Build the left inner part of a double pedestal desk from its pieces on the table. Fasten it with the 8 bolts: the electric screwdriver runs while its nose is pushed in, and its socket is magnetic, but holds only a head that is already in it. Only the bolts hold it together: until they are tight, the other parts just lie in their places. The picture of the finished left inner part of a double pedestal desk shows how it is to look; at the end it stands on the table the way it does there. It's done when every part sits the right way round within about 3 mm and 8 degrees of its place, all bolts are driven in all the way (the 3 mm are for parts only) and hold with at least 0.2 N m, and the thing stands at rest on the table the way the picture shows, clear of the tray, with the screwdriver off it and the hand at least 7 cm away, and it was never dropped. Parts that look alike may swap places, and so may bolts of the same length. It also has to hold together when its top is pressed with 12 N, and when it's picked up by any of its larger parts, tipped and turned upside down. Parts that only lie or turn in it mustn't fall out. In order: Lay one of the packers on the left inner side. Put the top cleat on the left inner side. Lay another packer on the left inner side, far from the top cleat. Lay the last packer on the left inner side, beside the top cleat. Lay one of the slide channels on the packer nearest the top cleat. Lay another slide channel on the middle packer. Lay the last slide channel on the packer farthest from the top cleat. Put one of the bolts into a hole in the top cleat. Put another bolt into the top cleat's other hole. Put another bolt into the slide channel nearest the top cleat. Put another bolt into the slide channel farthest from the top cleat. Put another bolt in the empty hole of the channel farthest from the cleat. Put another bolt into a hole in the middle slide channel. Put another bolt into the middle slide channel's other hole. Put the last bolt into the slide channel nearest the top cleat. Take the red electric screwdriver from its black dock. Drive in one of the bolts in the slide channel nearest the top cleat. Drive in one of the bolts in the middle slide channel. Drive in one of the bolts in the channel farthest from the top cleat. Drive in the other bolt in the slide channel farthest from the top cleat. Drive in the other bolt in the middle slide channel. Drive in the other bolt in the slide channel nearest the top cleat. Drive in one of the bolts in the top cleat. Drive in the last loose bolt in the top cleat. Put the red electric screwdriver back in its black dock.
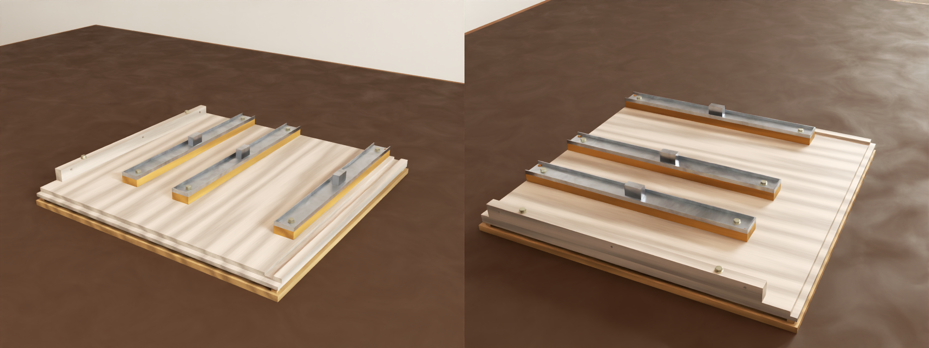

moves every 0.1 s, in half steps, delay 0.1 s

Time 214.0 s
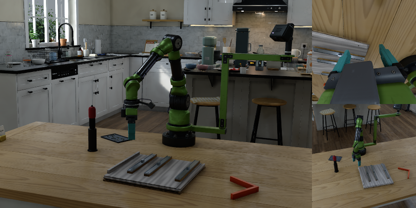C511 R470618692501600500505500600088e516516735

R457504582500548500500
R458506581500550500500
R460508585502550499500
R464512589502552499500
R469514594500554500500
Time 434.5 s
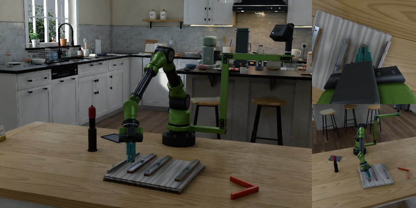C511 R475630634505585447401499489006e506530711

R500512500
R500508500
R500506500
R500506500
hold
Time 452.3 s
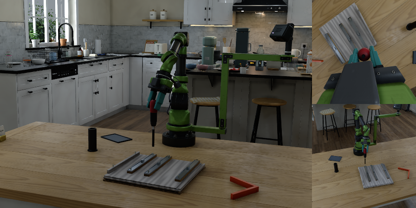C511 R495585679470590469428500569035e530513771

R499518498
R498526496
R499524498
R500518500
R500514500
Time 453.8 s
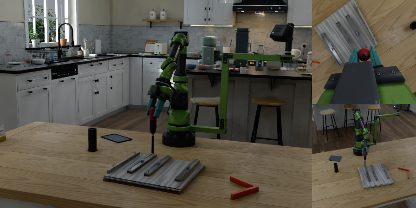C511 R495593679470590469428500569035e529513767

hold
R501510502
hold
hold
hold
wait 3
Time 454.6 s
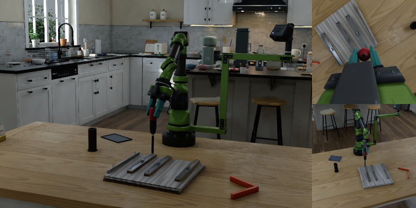C511 R495593679470590469428500569035e529513767

hold
R503508501
hold
hold
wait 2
R504508503
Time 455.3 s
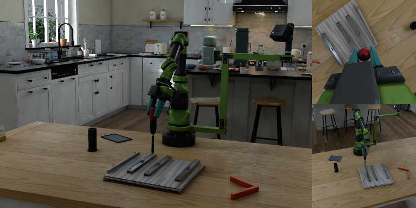C511 R495593679470590469428500569035e529513767

hold
hold
hold
hold
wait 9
R503506501
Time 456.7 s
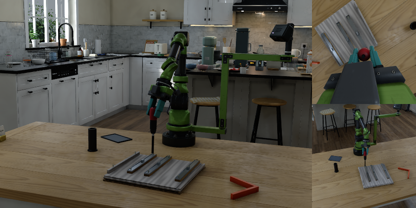C511 R495593679469590468428499569035e529513768

R503500501
R501492502
R501486502
R500476500
R500466500
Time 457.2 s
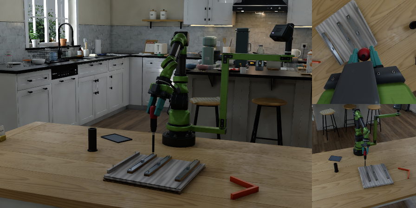C511 R495590679470590469428500569035e529513769

R500466500
R501476497
R500488500
R500494500
hold
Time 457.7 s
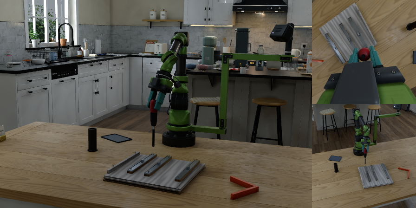C511 R495584679470590469428500569035e530513771

hold
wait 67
R500502500
R500514500
R499526498
R499526498
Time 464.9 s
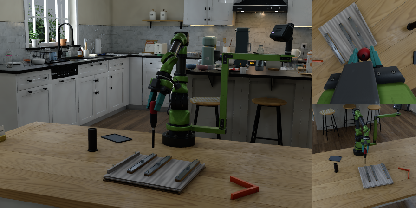C511 R495587679470590469428500569035e530513770

R502522499
R502514499
R500510500
R500508500
R500506500
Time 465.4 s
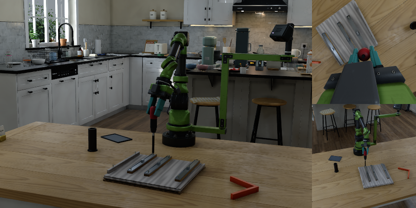C511 R495592679470590469428500569035e529513768

R500504500
R500506500
hold
R501506502
hold
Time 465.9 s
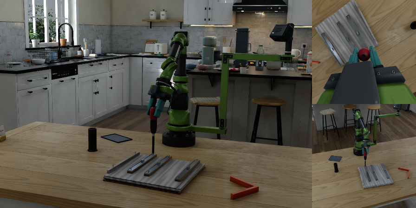C511 R495592679470590469428500569035e529513767

R500508500
hold
hold
R501508502
hold
hold
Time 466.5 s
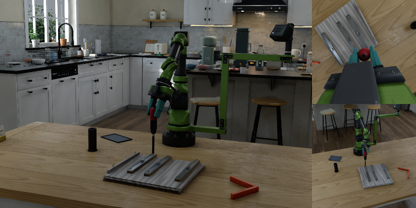C511 R495593679470590469428500569035e529513767

R500508500
hold
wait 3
R499508503
hold
hold
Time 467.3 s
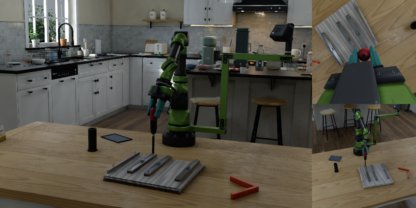C511 R495593679470590469428500569035e529513767

R501508502
R502510504
hold
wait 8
R499510503
hold
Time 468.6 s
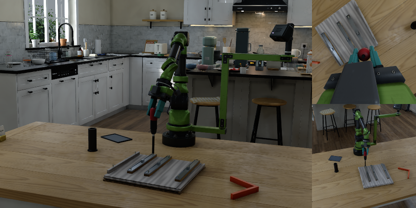C511 R495593679470590468427500569035e530513768

hold
R501510502502500499500
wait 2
R502506504
R502500504
R501498502
R501498502
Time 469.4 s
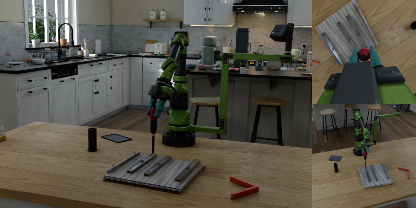C511 R495592679470590468427500569035e530513768

R501498502
hold
R500502500
R500506500
R501510502
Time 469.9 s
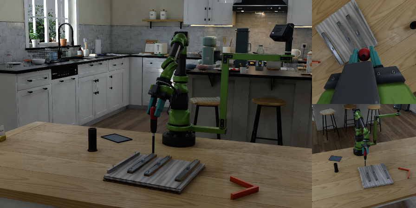C511 R495592679470590468427500569035e530513768

R501510502
R500508500
R500510500
hold
R500508500
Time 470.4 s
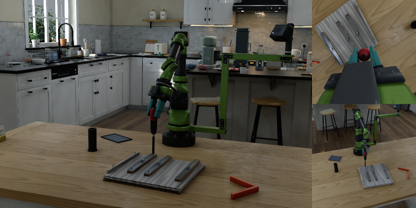C511 R496593679470590469427500569035e530513768

hold
hold
hold
hold
hold
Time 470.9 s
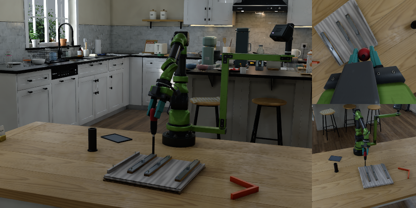C511 R496594679470590469427500569035e530513767

hold
R500508500
hold
hold
R500508500
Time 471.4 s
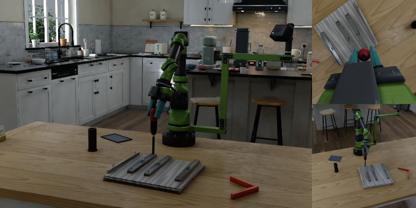C511 R496594679470590469427500569035e529513767

hold
hold
hold
R498508501
hold
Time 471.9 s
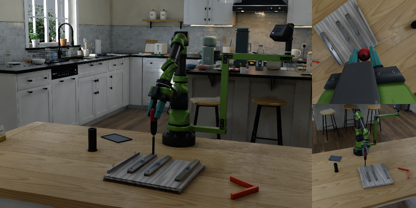C511 R496594679470590469427500569035e529513767

hold
hold
hold
hold
hold
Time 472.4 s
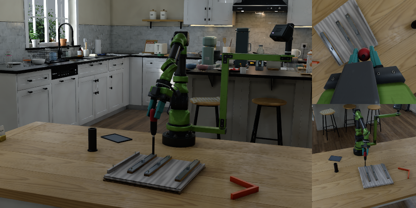C511 R495594679470590469427500569035e529513767

hold
hold
hold
R501508502
hold
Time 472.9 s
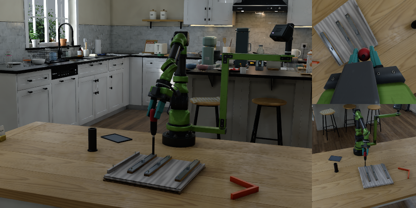C511 R495594679470590469427500569035e529513767

R500508500
hold
R500508500
R500510500
hold
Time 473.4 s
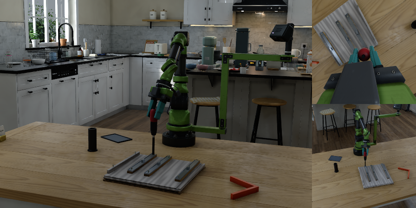C511 R496595679470590469427500569035e529513767

hold
hold
hold
R498510501
hold
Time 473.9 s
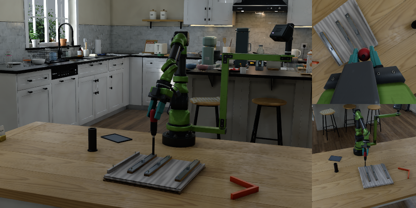C511 R496595679470590469427500569035e529513767

hold
hold
hold
hold
R501510502
